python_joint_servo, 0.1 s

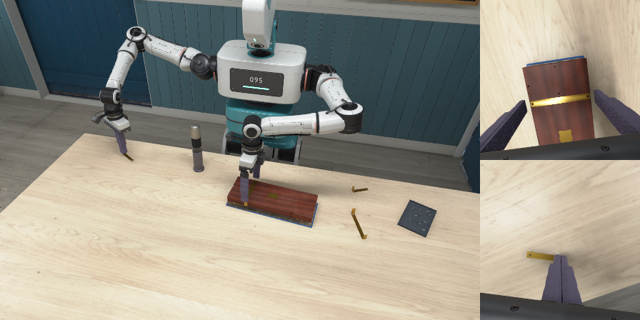R joints 40 109 -64 110 -83 65 34, 278 -545 31, 0 0 -100, -50 -86 0, 0. L joints 94 21 -98 104 -89 82 -13, 406 43 64, 1 0 -100, -99 10 -1, 125. Torso joints 281. Base. Camera 1334 226 938, -76 -18 -62, -24 97 0
right.servo_j([0.704, 1.897, -1.114, 1.919, -1.457, 1.133, 0.586])
right.gripper.move(0.000)
left.servo_j([1.636, 0.371, -1.717, 1.817, -1.545, 1.436, -0.235])
left.gripper.move(0.125)
torso.move(0.281)
base.move(0.000, 0.000, 0.000)

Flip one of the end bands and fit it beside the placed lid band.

right.servo_j([0.721, 1.922, -1.083, 1.931, -1.420, 1.171, 0.565])
left.servo_j([1.657, 0.390, -1.687, 1.826, -1.511, 1.450, -0.222])
left.gripper.move(0.121)
